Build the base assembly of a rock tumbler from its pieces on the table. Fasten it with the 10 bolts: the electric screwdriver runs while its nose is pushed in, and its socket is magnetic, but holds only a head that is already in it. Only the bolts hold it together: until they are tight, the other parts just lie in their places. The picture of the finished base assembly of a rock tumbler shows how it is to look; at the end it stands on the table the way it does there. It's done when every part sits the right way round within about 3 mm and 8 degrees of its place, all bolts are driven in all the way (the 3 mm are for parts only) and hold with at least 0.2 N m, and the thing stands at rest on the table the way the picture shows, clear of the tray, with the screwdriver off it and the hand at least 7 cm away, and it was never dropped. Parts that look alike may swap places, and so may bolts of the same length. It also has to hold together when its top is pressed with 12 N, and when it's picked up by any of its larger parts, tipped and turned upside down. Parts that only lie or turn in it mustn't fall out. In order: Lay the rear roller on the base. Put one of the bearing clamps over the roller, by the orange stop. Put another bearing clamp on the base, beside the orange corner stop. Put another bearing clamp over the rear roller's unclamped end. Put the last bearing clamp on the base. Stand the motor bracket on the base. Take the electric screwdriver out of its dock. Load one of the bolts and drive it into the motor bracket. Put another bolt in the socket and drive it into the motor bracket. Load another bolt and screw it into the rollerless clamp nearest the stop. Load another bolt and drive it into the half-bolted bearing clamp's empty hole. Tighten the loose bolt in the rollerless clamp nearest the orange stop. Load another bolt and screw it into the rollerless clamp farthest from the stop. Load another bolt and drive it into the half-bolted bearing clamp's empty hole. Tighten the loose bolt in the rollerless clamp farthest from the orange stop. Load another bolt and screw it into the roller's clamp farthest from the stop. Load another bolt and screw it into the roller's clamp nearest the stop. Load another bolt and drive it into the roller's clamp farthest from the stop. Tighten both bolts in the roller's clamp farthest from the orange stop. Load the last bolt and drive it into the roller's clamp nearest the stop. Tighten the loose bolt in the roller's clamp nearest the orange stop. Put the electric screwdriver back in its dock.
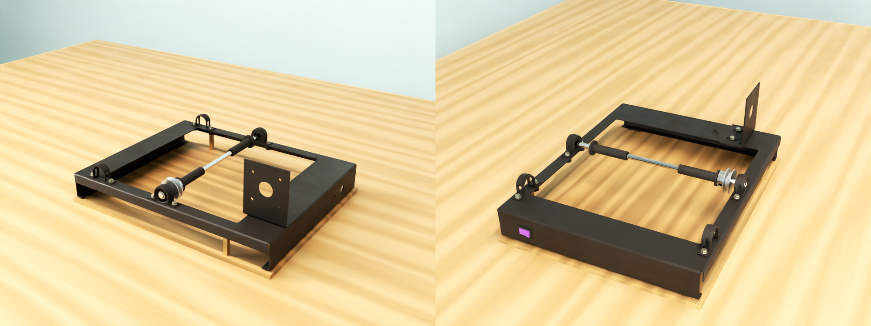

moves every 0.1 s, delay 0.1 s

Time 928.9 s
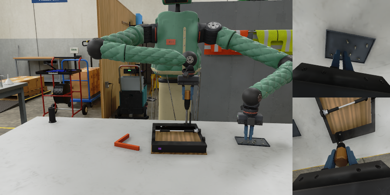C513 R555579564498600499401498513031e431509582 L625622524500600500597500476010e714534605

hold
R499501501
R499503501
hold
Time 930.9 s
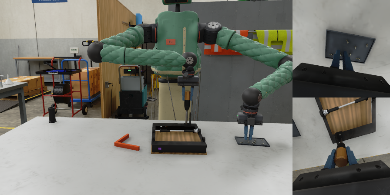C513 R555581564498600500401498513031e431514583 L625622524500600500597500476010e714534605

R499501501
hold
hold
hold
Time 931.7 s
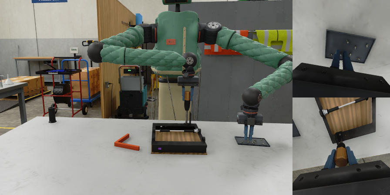C513 R555581564498600500401498513031e431514583 L625622524500600500597500476010e714534605

hold
hold
hold
R500502501
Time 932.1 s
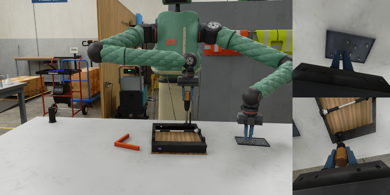C513 R555581564498600500401498512031e431514583 L625622524500600500597500476010e714534605

hold
hold
R499501501
hold
hold
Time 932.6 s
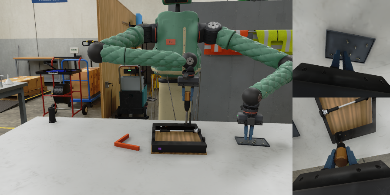C513 R555581564498600500401498513031e431514583 L625622524500600500597500476010e714534605

Re501515503
R499500501 Le496500495
R499498501
R499494501
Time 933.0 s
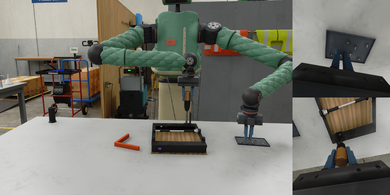C513 R555581564498600500401498513031e431517584 L625622524500600500597500476010e714533605

R499493501
R500491501
hold
hold
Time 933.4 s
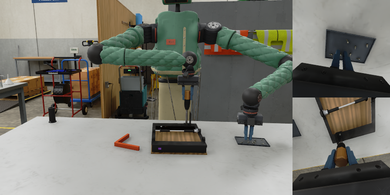C513 R555579564498600499401498513031e431516584 L625622524500600500597500476010e715533605

hold
hold
hold
R499498501
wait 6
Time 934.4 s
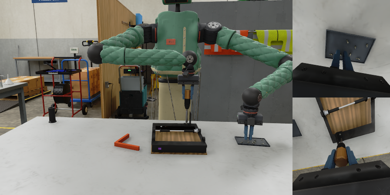C513 R555579564498600499401498513031e431516584 L625622524500600500597500476010e715533605

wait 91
L500500501
L500502500
L500504500
L499504501
L499503501
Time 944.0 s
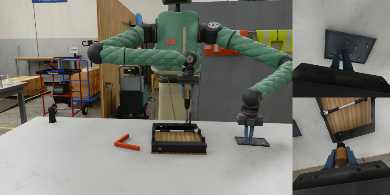C513 R555579564498600499401498513031e431516584 L625624523500600500597500476010e714534605

L499502501
L500501501
L500501501
L500501501
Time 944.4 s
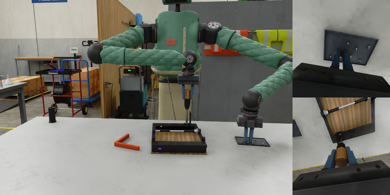C513 R555579564498600499401498513031e431516584 L625625523500600500597500476010e714534605

L499500501
L499498501
hold
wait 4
L499498501500500500490
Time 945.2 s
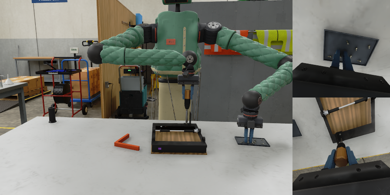C513 R555579564498600499401498513031e431516584 L625625523500600500597500476010e714534605

hold
hold
hold
hold
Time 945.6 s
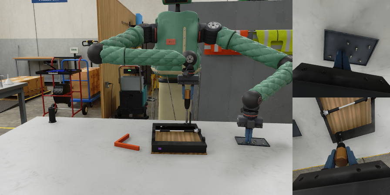C513 R555579564498600499401498513031e431516584 L625625523500600500597500476001e714534605

hold
hold
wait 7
R499492501 L500492501500499500500
R499484501 L500482501500498500500
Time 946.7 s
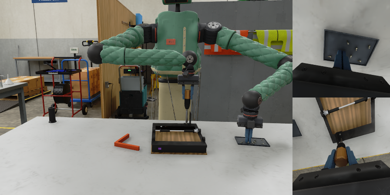C513 R555578564498600499401498513031e431515584 L625625523500600500597501476002e714534605

R499475501500502500500 L498478501501490503500
R500470502500506500500 L495481502503479506500
R502464499500511500500 L493485503505470507500
R504459495499516500500 L492487502506465508500
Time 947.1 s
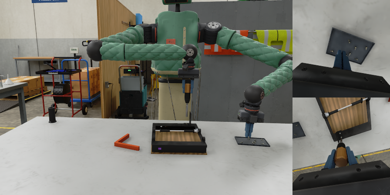C513 R555566564498600500402498521031e431510582 L623617524492600503600508504002e716533607

R511466487500519500500 L492489502508465508500
R521479476500520500500 L492489502509465508500
R529491468500519500500 L491488502510465507500
R533496465499518500500 L492488502512465507500e497504499
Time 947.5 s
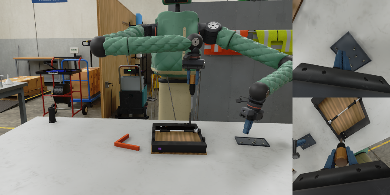C513 R564557554498600501412498548031e440506577 L619612524478597508582514555002e717535610

R533498466499518499500 L492488502513466506500
R532498466499518499500 L492487502514466505500
R530498468499517499500 L491488503515467505500
R527497470499516500500 L492488502516468505500
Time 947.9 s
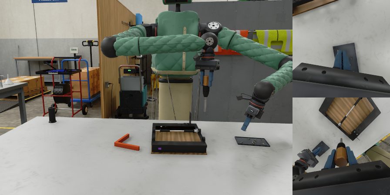C513 R578557538498600501428498569031e455507571 L616608524465593513544504590002e718536611

R523498474499513500500 L492488502518468505500
R520500478499511500500 L491489502519468504500
R515502485499508499500 L490491503520469503500e495505496
R510503489499506499500 L489491502522469503500
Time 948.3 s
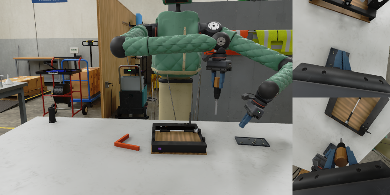C513 R587558528498600501440498580031e466507568 L612604524452586519499479598002e718537612

R505502494499504500500 L489490502523470503500
L489492503523471502500
L489493503524472502500
L488495502525473502500
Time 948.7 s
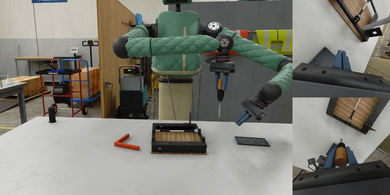C513 R588559526498600500443499582031e468507568 L608601524441577523462447576002e717538612

L488496502527473501500e491507493
L488497502528475500500
L488496502528476500500
L487496502529477500500
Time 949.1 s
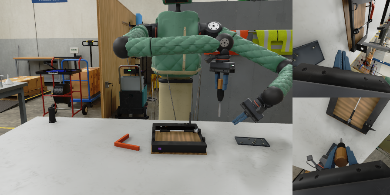C513 R588559526498600500443499582031e468507568 L604601524431567528440426530002e715540611

L487495502530477500500
L487496502530479500500e490507492
L487496501531480499500
L487495501532481499500
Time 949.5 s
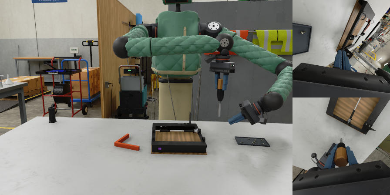C513 R588559526498600500443499582031e468507568 L598600524421552532439427469002e713542610

L489497502528484499500
L492498502522489499500
L493498502518492499500
L493497502516493500500
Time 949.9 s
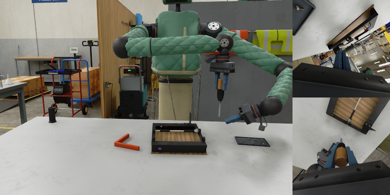C513 R588559526498600500443499582031e468507568 L595600525417544534444442440002e711544609

L494498502517493499500e492504493
L494499502517493499500
L494498501517493499500
L494498502517493499500
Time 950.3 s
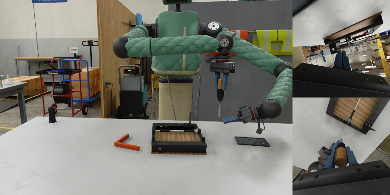C513 R588559526498600500443499582031e468507568 L593601526414537536451460423002e710545608

L494498502517494499500
L494499502516495499500
L494499502516495499500
L494499501516495499500e491504491
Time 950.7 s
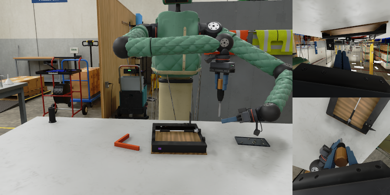C513 R588559526498600500443499582031e468507568 L591601526412530537457482411002e709546608

L495499501515496499500
L495498501514497499500
L496498502510498499500
hold
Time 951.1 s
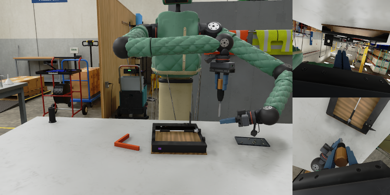C513 R588559526498600500443499582031e468507568 L589601527410524538461501408002e708546606

hold
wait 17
R500498502
R503501504
R504504505
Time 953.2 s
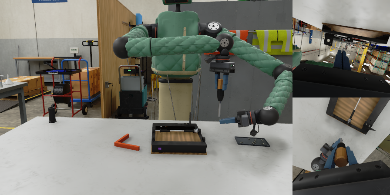C513 R589559526498600500443499582031e468508568 L589601527410524538462501408002e708546606

R503505504
R500503502
hold
hold
